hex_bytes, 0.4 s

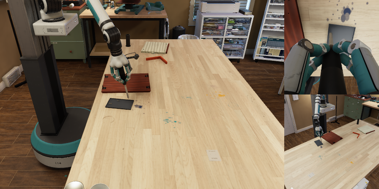R -103 590 1151, 19 98 2, -82 17 -55, 26, tips 0 -19 146, 18 -7 145, 14 16 146, -13 19 146, -20 -6 146. Base. Camera 1505, 0 52 86, 100 0 0

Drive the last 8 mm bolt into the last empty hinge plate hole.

8537217F563B6FE4B6EE3800800800800800800800800800800800800800800800800800800
